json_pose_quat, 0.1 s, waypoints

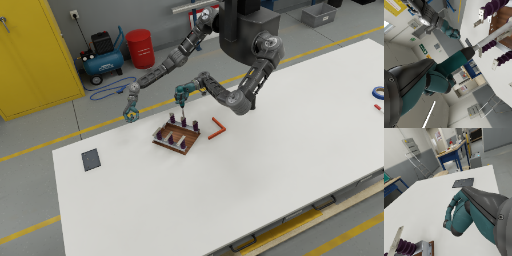R 700 -190 120, 1 81 -58, 99 -8 -10, 0, tips 18 39 106, 20 50 107, 7 44 70, -10 41 62. L 489 8 292, 79 61 -6, -61 79 1, 0, tips 36 -63 103, 20 -36 71, 6 -34 70, -9 -32 64. Base. Camera 1076 1100 1340, -36 -60 -71, -81 58 -8
{"right": {"position": [0.700, -0.190, 0.120], "rotation": [0.340, -0.669, -0.586, -0.306], "gripper": 0.000, "thumb": [0.018, 0.039, 0.106], "index": [0.020, 0.050, 0.107], "middle": [0.007, 0.044, 0.070], "ring": [-0.010, 0.041, 0.062]}, "left": {"position": [0.489, 0.008, 0.292], "rotation": [0.648, -0.231, 0.689, 0.228], "gripper": 0.000, "thumb": [0.036, -0.063, 0.103], "index": [0.020, -0.036, 0.071], "middle": [0.006, -0.034, 0.070], "ring": [-0.009, -0.032, 0.064]}, "base": [0.000, 0.000, 0.000]}

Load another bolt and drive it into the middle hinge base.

{"right": {"position": [0.701, -0.190, 0.121], "thumb": [0.018, 0.040, 0.105], "index": [0.020, 0.048, 0.106]}, "left": {"position": [0.490, 0.008, 0.292], "rotation": [0.649, -0.230, 0.688, 0.230], "thumb": [0.034, -0.065, 0.102], "index": [0.021, -0.045, 0.057], "middle": [0.005, -0.046, 0.059], "ring": [-0.010, -0.041, 0.054]}, "base": [0.000, 0.000, 0.001]}
